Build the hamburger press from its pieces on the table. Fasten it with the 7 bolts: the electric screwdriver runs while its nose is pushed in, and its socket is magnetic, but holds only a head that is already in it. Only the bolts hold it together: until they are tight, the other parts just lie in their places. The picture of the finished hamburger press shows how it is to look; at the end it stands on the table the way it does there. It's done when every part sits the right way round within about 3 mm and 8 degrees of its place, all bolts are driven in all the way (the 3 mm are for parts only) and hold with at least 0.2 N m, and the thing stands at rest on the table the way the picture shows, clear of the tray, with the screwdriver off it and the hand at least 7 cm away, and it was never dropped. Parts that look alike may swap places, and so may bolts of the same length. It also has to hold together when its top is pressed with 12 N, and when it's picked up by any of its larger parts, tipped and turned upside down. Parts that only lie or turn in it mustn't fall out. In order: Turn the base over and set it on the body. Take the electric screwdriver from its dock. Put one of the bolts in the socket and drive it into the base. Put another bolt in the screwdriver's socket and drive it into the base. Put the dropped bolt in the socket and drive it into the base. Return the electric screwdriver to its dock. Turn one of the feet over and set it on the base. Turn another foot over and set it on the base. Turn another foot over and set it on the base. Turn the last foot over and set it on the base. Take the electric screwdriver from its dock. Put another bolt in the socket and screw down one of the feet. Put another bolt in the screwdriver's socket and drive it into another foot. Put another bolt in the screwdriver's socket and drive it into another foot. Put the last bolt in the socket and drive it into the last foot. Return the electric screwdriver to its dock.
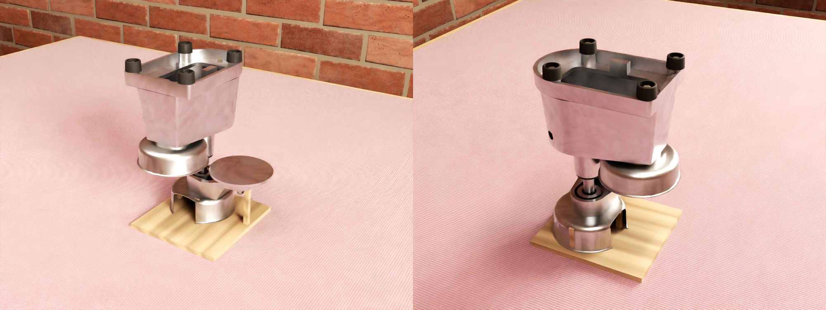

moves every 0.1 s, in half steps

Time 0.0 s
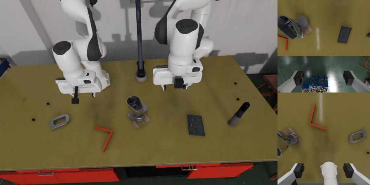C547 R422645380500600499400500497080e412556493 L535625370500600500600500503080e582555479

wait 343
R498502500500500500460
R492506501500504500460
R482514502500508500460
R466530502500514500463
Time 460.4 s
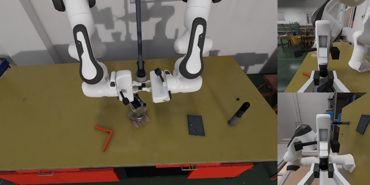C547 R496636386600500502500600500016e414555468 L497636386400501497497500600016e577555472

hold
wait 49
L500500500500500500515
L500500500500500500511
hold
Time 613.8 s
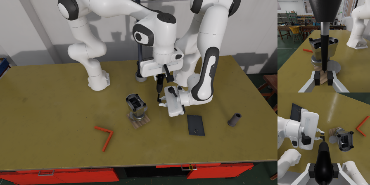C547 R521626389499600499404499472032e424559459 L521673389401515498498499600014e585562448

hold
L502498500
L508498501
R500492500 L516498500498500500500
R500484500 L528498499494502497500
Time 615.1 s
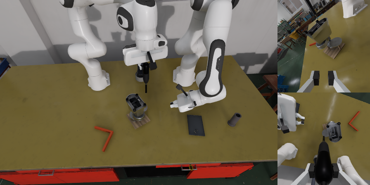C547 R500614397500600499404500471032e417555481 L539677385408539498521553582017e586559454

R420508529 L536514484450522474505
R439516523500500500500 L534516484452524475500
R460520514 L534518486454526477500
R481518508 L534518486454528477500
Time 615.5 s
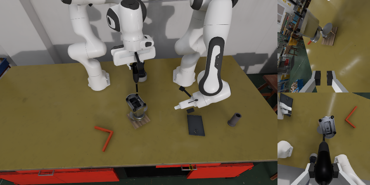C547 R490617401501600499404500471032e413557494 L545680382414552499542570558012e586559455

R496514504 L538518484456530475500
R500508502 L536518484458532475500
R500504500 L534520484458532475500
L534522486460534476500
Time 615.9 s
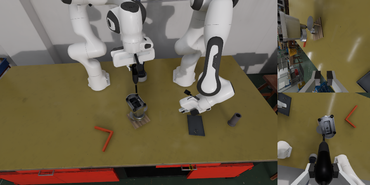C547 R489620401500600499404500471032e413557495 L554684378426567499566573516012e586559455

L534522486462536476500
L532524485464538476500
L532524485464540476500
L532524485466542476500
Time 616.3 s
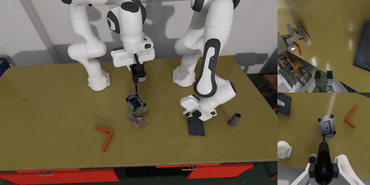C547 R489620401500600499404500471032e413557495 L560689376436577499576563482012e587560452

L534522486468542476500
L532524485470544477500
L532524485472546477500
R500500500 L532524485474546477500
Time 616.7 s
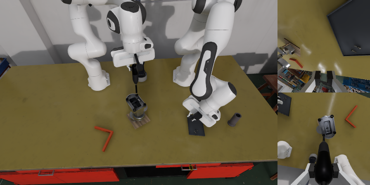C547 R489620401500600499404500471032e413557495 L568694372451587500570539441012e587561449

L532524487477546475500
L532524487477548475500
L529526489481550476500
L530526487482550478500
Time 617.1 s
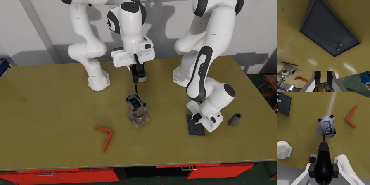C547 R489620401500600499404500471032e413557495 L574699370467594500548517414012e588563445

L528526487484550478500
L525528489486552476500
L523528488488552477500
L523528490490552477500
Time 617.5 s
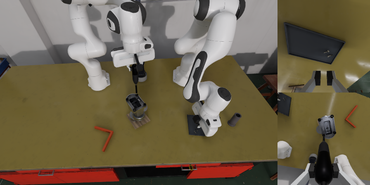C547 R489620401500600499404500471032e413557495 L580705367483598501514503401012e588566440

L525528491492550477500
L521528490494548479500
L517528492496542481500
L511528495498530486500
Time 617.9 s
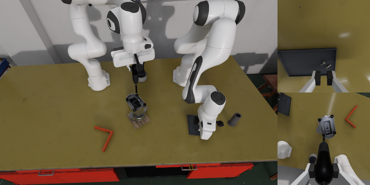C547 R489620402500600499404500471032e413557495 L584710365497600501480500402012e587569434

L506526497499518492500
L502518500498508496500
L500510500
L500504500
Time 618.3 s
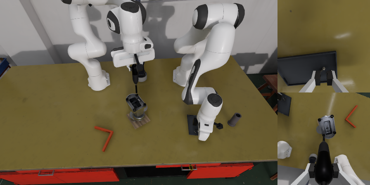C547 R489620401500600499404500471032e413557495 L584714365500600500475500403012e586571431

hold
hold
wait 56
R502500500
R502502498
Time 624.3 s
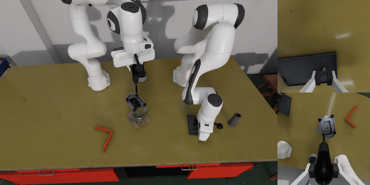C547 R489620401500600499404500471032e413557495 L584714365500600500475500403012e586571431

R500504498
R500504498
R500504498
R500504500
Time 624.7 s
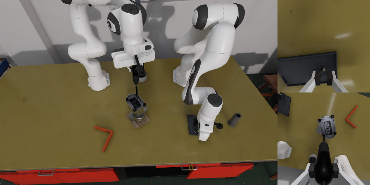C547 R489621401500600499404500471032e413557494 L584714365500600500475500403012e586571431

R500504502
hold
hold
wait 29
R500500500
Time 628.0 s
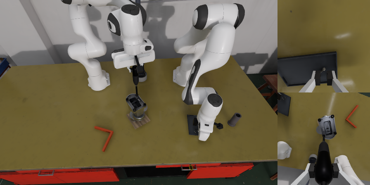C547 R489622401500600499404500471032e413557494 L584714365500600500475500403012e586571431

hold
R500504500
R500504500
R500504500
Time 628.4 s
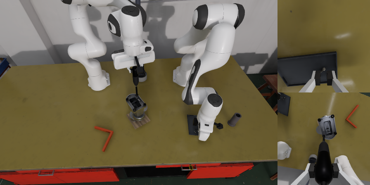C547 R489623401500600499404500471032e413557494 L584714365500600500475500403012e586571431

R500502500
hold
hold
hold
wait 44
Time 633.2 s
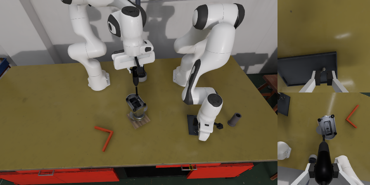C547 R489623401500600499404500471032e413557494 L584714365500600500475500403012e586571431

R500500500 L500504500500502500500
R500504502 L500508502
R500508502 L500512502502504500500
R500510502 L500514500
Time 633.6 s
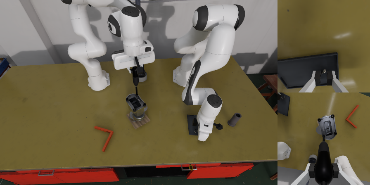C547 R489624402500600499404500471032e413557494 L584715365500600500473500404012e586572430

R500510500 L500514500500502500500
R500510500 L500514500
hold
L500506500500500500494
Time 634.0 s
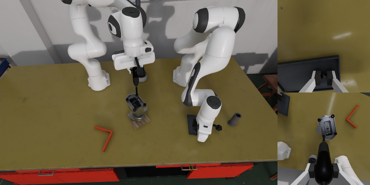C547 R489624401500600499404499471032e413557494 L584718365500600500472500404012e586574428

hold
L500502500
hold
hold
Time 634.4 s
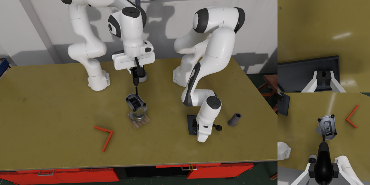C547 R489624401500600499404499471032e413557494 L584718365500600500472500404006e586574428

hold
L500500500500500500497
hold
hold
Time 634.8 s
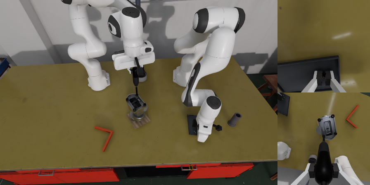C547 R489624401500600499404499471032e413557494 L584718365500600500472500404006e586574428

L500500500500500500504
hold
L500496500
R498508500 L500492502
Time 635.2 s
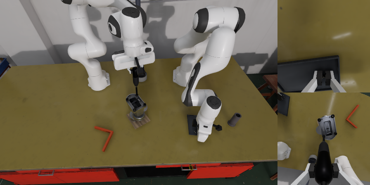C547 R489624401500600499404499471032e413557494 L584718365500600500472500404006e586574428

L504488504
L509488507
R500508500 L515492510
L517502514
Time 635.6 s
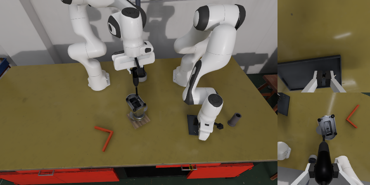C547 R489625401500600499404500471032e413557494 L586716367500600500472500404006e587572430

L511508511
L506510505
L502510500
L502508500500500500515
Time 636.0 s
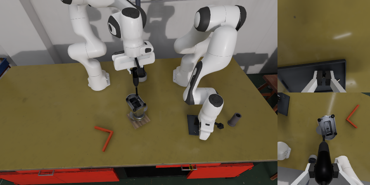C547 R489625401500600499404500471032e413557494 L588718368500600501472501404006e588573429

R500508502 L500502500500500500505
L500500500
hold
hold
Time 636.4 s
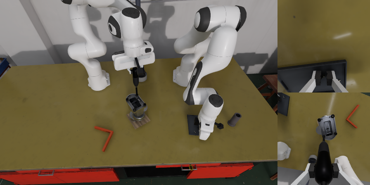C547 R489625401500600499404500471032e413557494 L588718368500600501472501404011e588573429

hold
hold
hold
hold
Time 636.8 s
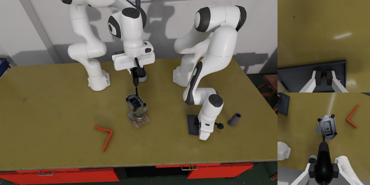C547 R489625401500600499404500471032e413557494 L588718368500600501472500404011e588573429

hold
R500508500 L500498500
L500496500
L498492500500502500500
